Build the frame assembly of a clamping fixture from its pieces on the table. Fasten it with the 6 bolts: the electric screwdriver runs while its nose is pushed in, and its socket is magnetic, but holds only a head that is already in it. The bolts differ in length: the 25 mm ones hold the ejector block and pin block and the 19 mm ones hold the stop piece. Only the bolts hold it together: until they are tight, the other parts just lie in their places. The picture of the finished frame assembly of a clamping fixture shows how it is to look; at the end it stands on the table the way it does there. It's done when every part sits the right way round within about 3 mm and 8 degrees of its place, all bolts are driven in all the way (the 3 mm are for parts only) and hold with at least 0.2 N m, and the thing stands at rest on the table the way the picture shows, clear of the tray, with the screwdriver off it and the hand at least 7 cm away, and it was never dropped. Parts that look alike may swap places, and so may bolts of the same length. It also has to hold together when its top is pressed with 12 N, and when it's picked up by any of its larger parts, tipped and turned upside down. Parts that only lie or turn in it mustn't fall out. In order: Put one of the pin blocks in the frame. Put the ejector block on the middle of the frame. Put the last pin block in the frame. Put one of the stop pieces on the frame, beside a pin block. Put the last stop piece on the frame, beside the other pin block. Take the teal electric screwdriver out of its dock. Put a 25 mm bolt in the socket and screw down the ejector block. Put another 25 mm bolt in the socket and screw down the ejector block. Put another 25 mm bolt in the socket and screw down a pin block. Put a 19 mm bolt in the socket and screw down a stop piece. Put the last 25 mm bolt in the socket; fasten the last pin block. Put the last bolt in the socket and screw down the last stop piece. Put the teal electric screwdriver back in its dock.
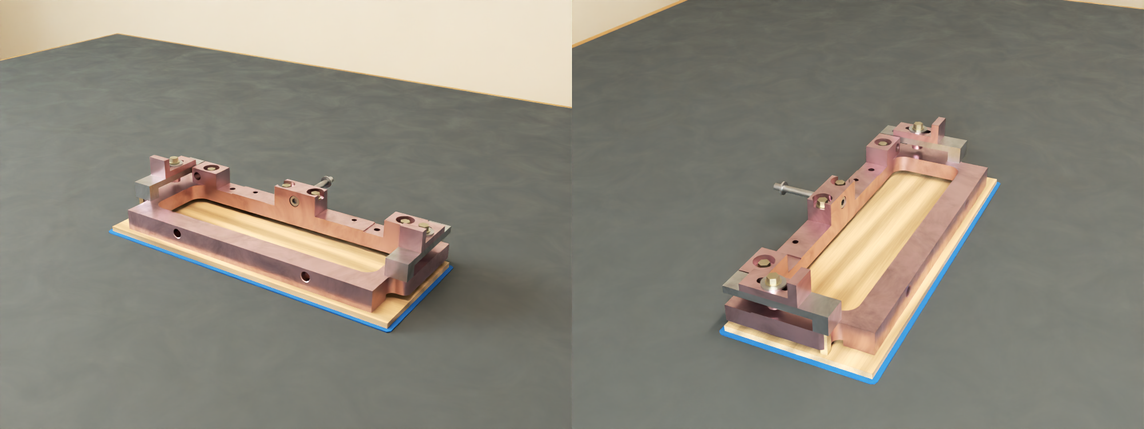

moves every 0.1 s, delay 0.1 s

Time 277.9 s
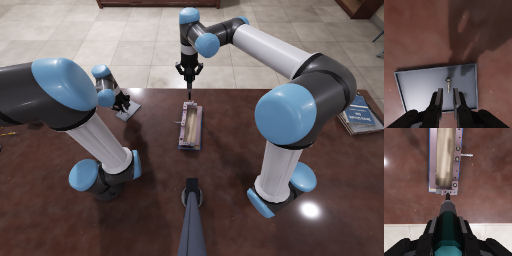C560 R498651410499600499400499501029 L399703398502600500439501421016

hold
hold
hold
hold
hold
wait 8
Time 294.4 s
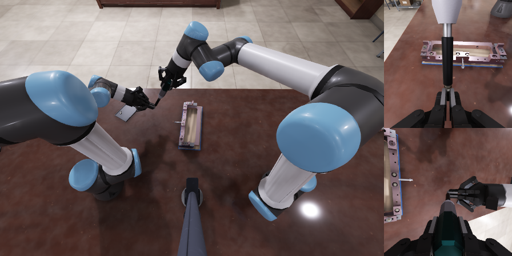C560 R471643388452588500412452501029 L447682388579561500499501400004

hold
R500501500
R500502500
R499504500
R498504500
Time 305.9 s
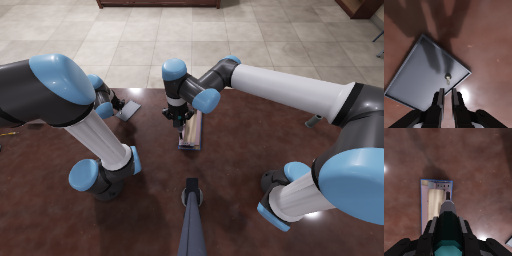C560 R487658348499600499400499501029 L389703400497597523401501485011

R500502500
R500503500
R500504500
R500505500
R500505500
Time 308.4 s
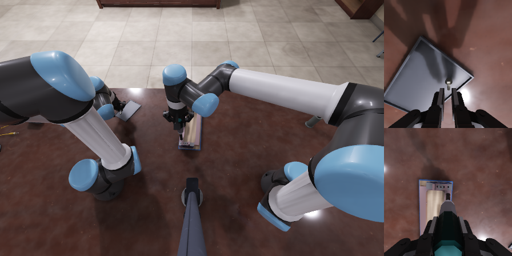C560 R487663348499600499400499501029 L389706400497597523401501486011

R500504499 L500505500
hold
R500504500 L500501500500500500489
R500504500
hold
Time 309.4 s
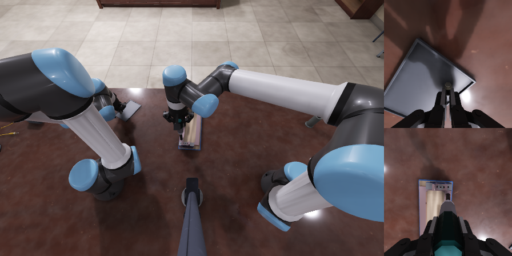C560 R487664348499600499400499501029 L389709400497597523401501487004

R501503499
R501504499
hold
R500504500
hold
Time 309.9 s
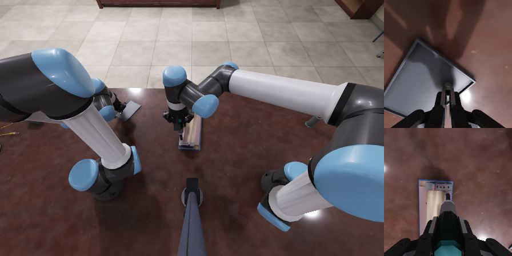C560 R487664348499600499400499500029 L389709400497597523401501487004

R501505500
hold
hold
hold
hold
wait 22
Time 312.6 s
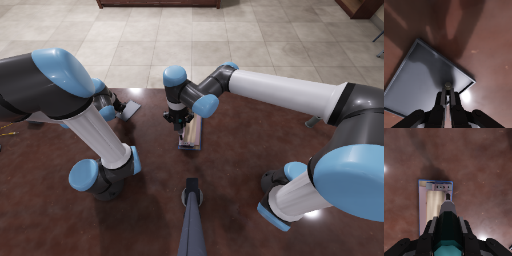C560 R487664348499600499400499501029 L389709400497597523401501487004

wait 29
R500503500 L500498500
R501501499 L500495500
R501496499 L503490499500498498500
R501490499 L509485498499494495500
R499483503 L518482496497488491500
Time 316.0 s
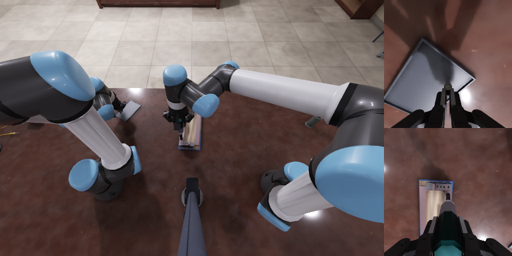C560 R487663348499600499400499501029 L389706400498597523401502485004

R498475507499500502500 L528480495496483486500
R495473516499500506500 L536481493495478483500
R492474524498501509500 L541483491492475480500
R489475533498501512500 L544483491490473479500
R488477541499501514500 L544482491488473479500
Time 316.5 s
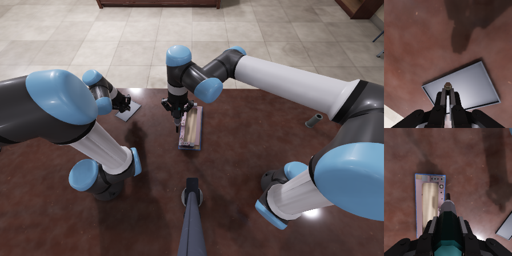C560 R485650356489599497401489502029 L408696396519597516419525447004

R487478545500500516500 L543483491486473480500
R486479547501500516500 L544483491484473481500
R487481544501500515500 L543483491482474482500
R487485540502500515500 L543484491481474483500
R487491534503500513500 L541485492481475484500
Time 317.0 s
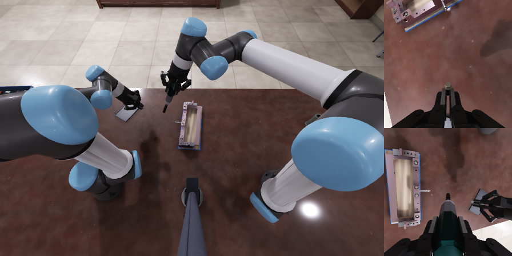C560 R478640377465594497406465502029 L429687391543590507460526412004

R488498524502500509500 L536487492482478486500
R491503514501500505500 L527490494485484489500
R494505506501500503500 L519493497489489492500
R496504502 L510496499494494495500
L504498500
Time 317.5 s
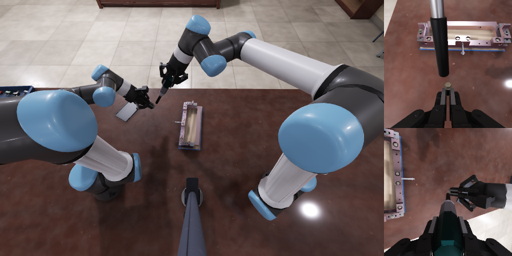C560 R473640389452588499412452501029 L446681388561580500498501400004

L501500500
hold
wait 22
R499501498
R499503497
R498504497
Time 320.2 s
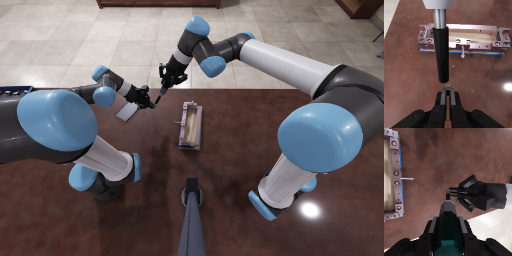C560 R472640389452588499412452501029 L447681388561579500499501400004

R497505497 L500499500
R497504498
R498503499
hold
hold
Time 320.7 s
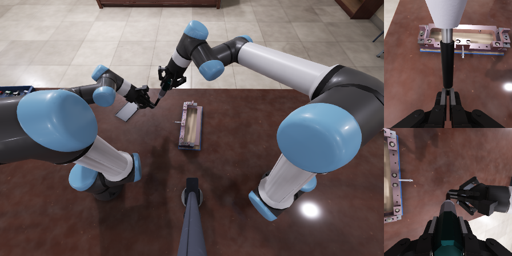C560 R471643388452588500412452501029 L447681388561579500499501400004

L500499500
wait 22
R499502500
R498504500
R497505500
R497505500
hold
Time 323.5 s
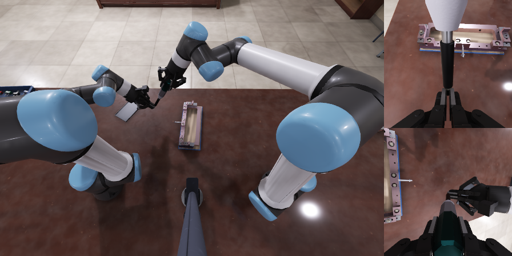C560 R470644388452588499412452501029 L446681388561579500499501400004

hold
R500501500
R500500500
R500500500
hold
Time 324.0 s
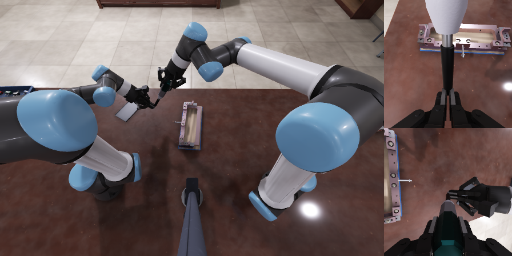C560 R470644388452588499412452501029 L447681388561579500499501400004

hold
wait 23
L500500500500500500514
R500500500 L500500500500500500512
hold
R501497500 L500500500
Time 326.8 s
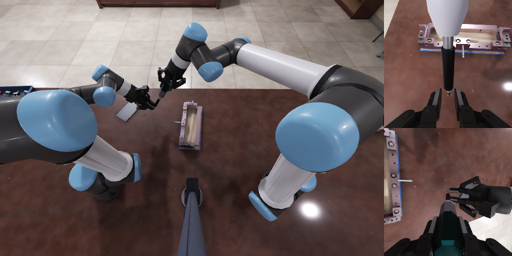C560 R470644388452588499412452501029 L447681388561579500499501400021

R501497500 L500499500
R502496500 L498498500
R503494499 L495495499
R507492494500500499500 L490491499501502501500
R511492486499500496500 L485488499503506504500
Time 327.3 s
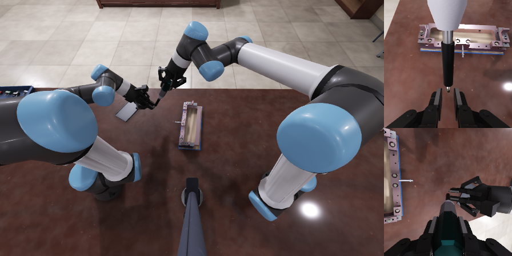C560 R471643387452588499412452501029 L446680388561579500499501400018

R515494474498500493500 L482487498506512507500
R518497463498500489500 L479486497509518511500
R521500456499500486500 L477488496511523514500
R522504454498500485500 L476490496512526516500
R521505452499500485500 L476491496511528517500
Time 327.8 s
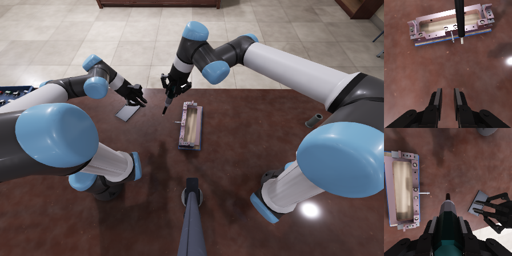C560 R478641375464593498407464502029 L437674387550586498478511403018

R521507451500500484500 L476491496510529517500
R521508451501499484500 L475491496509530518500
R519510455501499486500 L476491497508529518500
R513512467501499490500 L479492497506526516500
R509514477500499493500 L481493497504523514500
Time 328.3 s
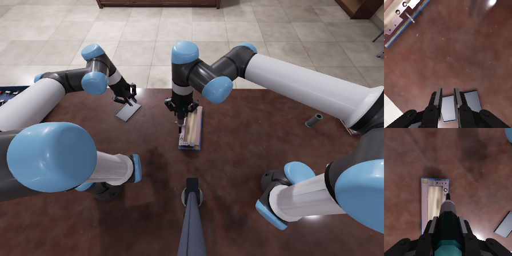C560 R491645347493600499400493501029 L422668384517598498425512435018

R504513489500500496500 L487495498503516511500
R501510495 L492497499502511507500
R500505499 L496500500500505504500
hold
L500500500
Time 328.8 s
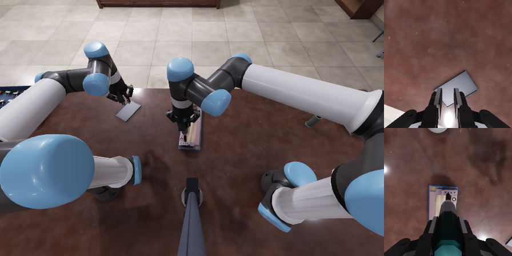C560 R493651341500600499400500501029 L416666383501600500409501458018

hold
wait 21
R500501499
R499504499
R499505499
R500505500
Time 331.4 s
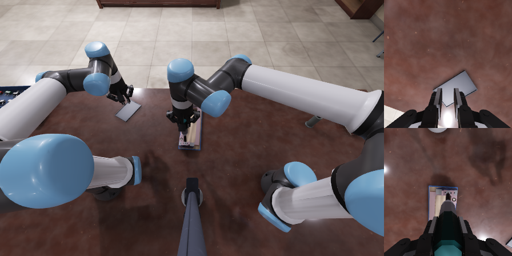C560 R493652340500600499400500501029 L416666383500600500409500458018

R500505500
R500505500
R500505500
R500505500
R500506500
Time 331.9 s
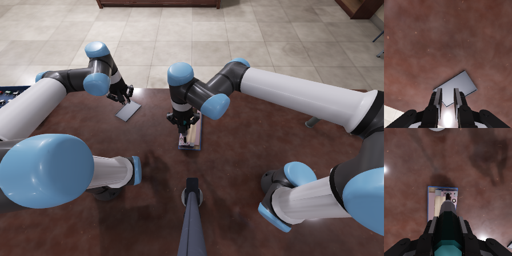C560 R493655340500600499400500501029 L416666383500600500409500458018

hold
hold
R500501500
R500502500
R500504500
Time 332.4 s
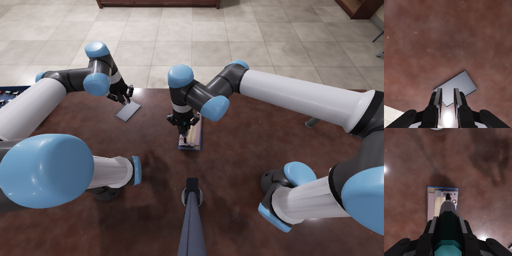C560 R493657340500600499400500501029 L416666383500600500409500458018

R500504500
R500505500
R500505500
hold
hold
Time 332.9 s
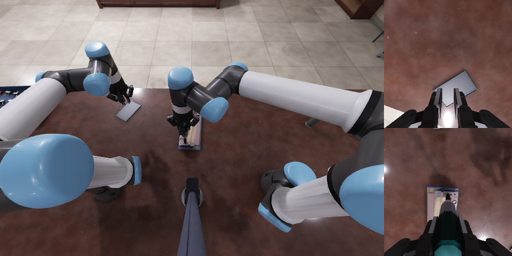C560 R493659340500600499400500501029 L416666383500600500409500458018

R500504499
hold
R501504500
R501504500
hold
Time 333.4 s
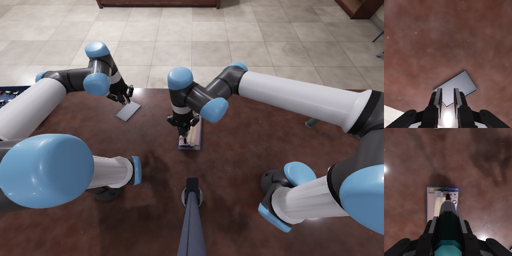C560 R493659340500600500400500501029 L416666383500600500409500458018

hold
hold
hold
hold
hold
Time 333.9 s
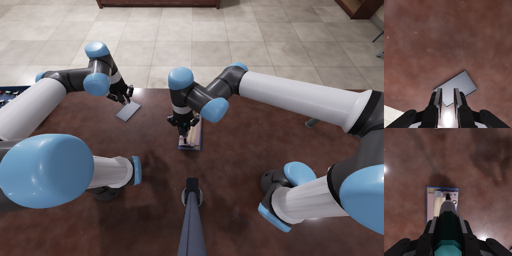C560 R493659340500600499400500501029 L416666383500600500409500458018

R500504500
hold
R500504499
R500504499
hold
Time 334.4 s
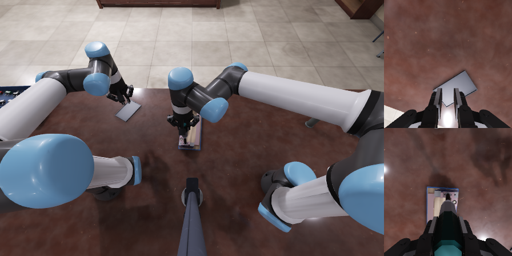C560 R493660340500600499400500501029 L416666383500600500409500458018

R500504500
hold
R501504500
hold
R500504499
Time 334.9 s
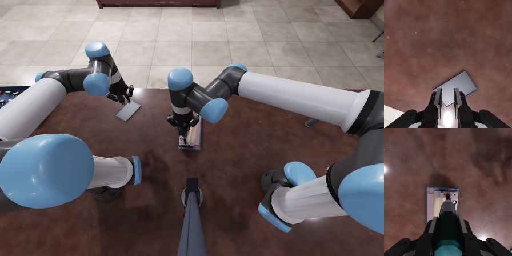C560 R493660340500600499400500501029 L416666383500600500409500458018

R500504499
hold
R501504500
R500505500
hold
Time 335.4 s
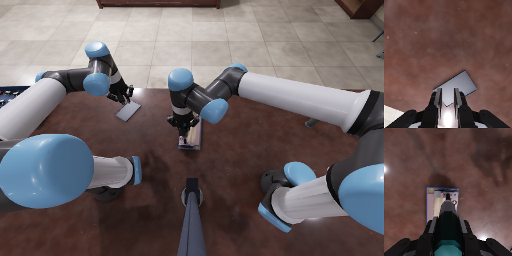C560 R493660340500600500400500501029 L416666383500600500409500458018

hold
hold
hold
hold
hold
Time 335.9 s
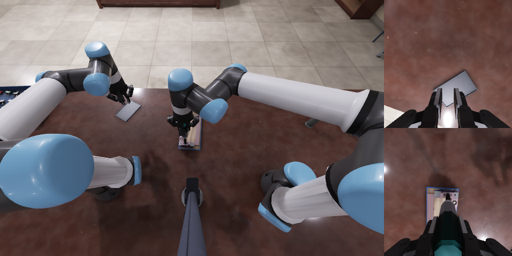C560 R493661340500600499400500501029 L416666383500600500409500458018

hold
R501504499
hold
hold
R500505500
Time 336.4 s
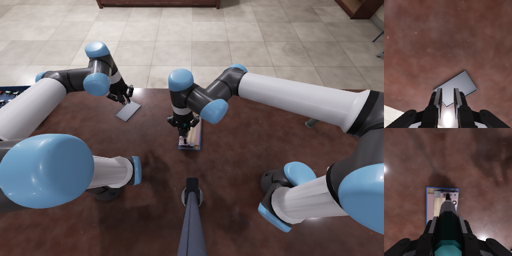C560 R493661340500600500400500501029 L416666383500600500409500458018

hold
hold
hold
R501504499
hold
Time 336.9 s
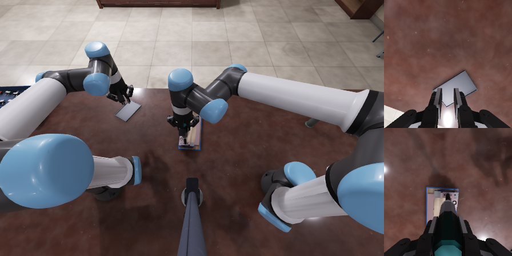C560 R493661341500600499400500501029 L416666383500600500409500458018

hold
hold
hold
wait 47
R500503500
R501501500
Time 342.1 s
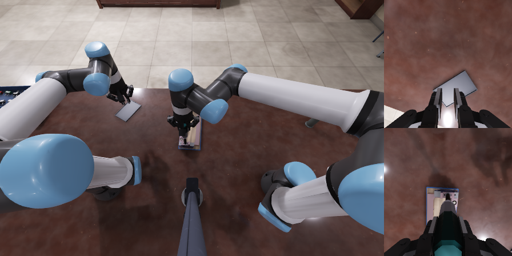C560 R493661340500600499400500501029 L416666383500600500409500458018

R501496500
R501489499
R503479499
R507466500
R512460502
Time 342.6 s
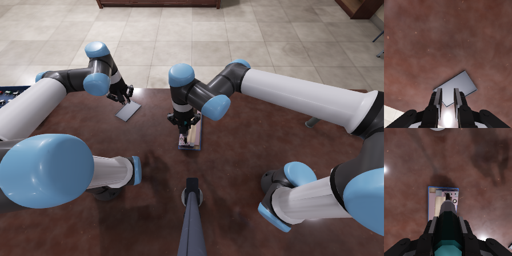C560 R494654340499600499400499501029 L416666383500600500409500458018

R519459503500501499500
R526458505
R530457507500502500500
R534457508
R535460509499502499500
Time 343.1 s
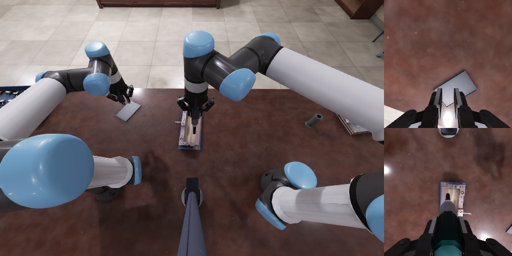C560 R506632343499600500400499503029 L416666383500600500409500458018

R537462509
R539464508500502499500
R541464508
R541467509500502499500
R544470510500502499500
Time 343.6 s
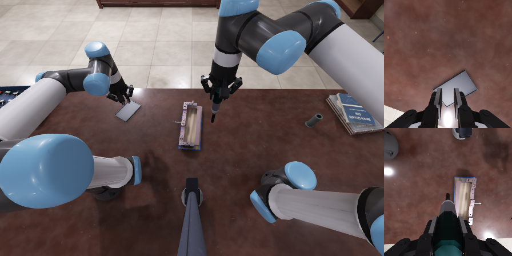C560 R525614347499600499400499506029 L416666383500600500409500458018

R547473510500502499500
R548477509500503499500
R548480509500503499500
R550485510499502499500
R552490510499502498500
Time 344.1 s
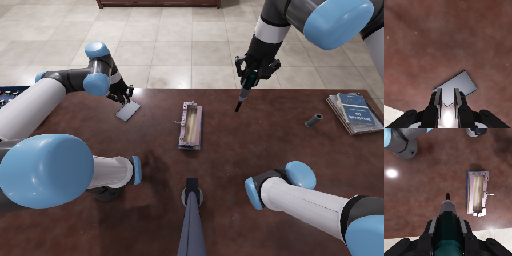C560 R552600352498600499401498510029 L416666383500600500409500458018

R554492511500503498500
R554493511500503499500
R553493510500503499500
R554494510500503499500
R553495509
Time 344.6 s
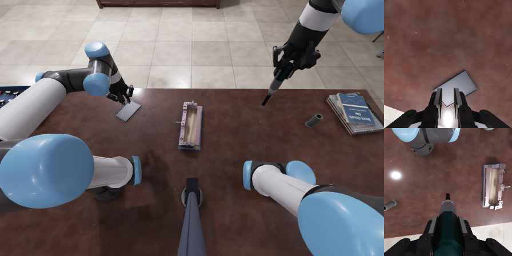C560 R578597357499600499401499515029 L416666383500600500409500458018

R552496509500502499500
R553497510500503499500
R553499510500503499500
R552502510499503498500
R551504510499503498500
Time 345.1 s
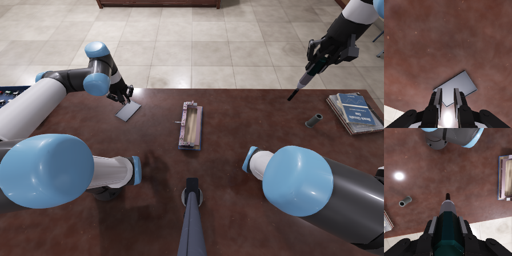C560 R606596362498600500402498519029 L416666383500600500409500458018

R551506511500502499500
R552509512500502500500
R550513511500503499500
R549518510
R548522509500502499500
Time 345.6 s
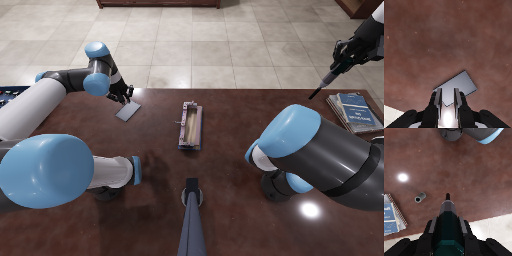C560 R635601368499600499403499525029 L416666383500600500409500458018

R547525509500502499500
R544528508500502499500
R542531508500502499500
R539535508500502499500
R538537508500502499500
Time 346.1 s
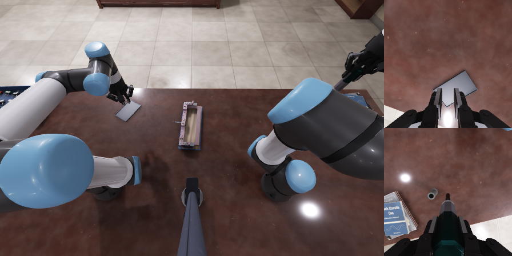C560 R659616373499600499404500528029 L416666383500600500409500458018

R535537507500502499500
R536539506500502500500
R531540505
R525539505501501499500
R517530504
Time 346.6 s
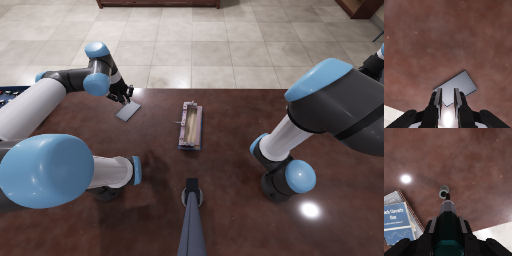C560 R676635376498600498405499531029 L416666383500600500409500458018

R510521502500501499500
R504510500
R501504500
hold
hold
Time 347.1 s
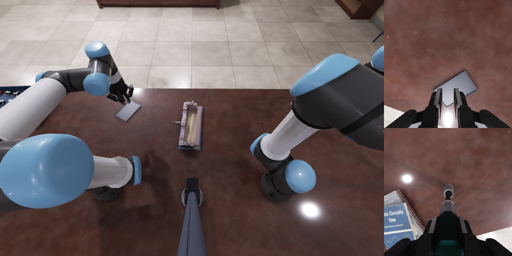C560 R681645377500600499405500532029 L416666383500600500409500458018

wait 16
R500502500
R500506500
R499514501
R499522501
R499529500
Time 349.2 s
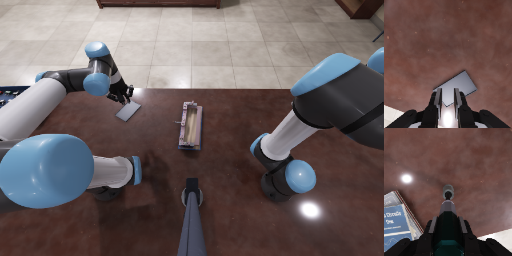C560 R681650377500600499405500532029 L416666383500600500409500458018

R500533500
R500531500
R499528500
R499521500
R500516500
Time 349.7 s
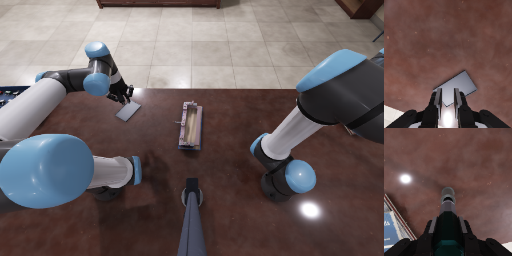C560 R680665377500600499405500532029 L416666383500600500409500458018

R501510500
R500506500
R500502500
hold
hold
hold
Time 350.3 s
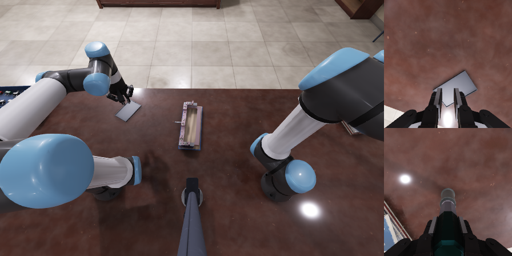C560 R680671377499600499405500532029 L416666383500600500409500458018

hold
hold
R500501500500500500526
hold
hold
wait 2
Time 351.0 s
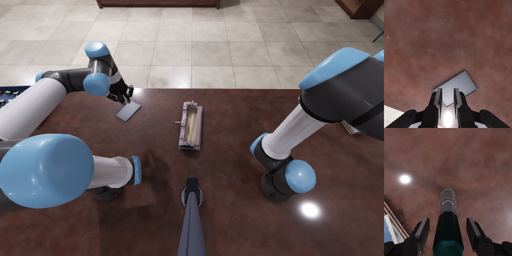C560 R680671377499600498405500532055 L416666383500600500409500458018

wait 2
R499495500
R499489500
R500478500
R500469499
R500464500
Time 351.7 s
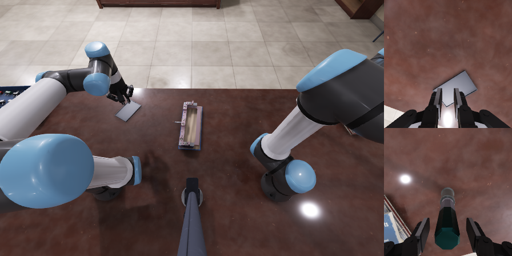C560 R680664377500600499405500532055 L416666383500600500409500458018

R500466501500500500500
R500473501
R501482501
R501491501
hold
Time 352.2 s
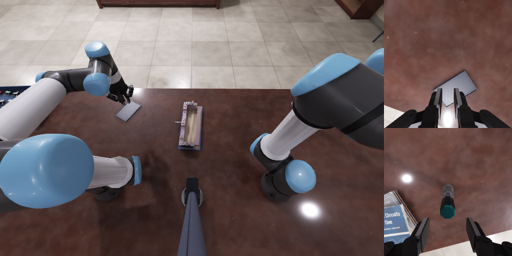C560 R680650378500600499405500532055 L416666383500600500409500458018

R500500500
hold
hold
hold
hold
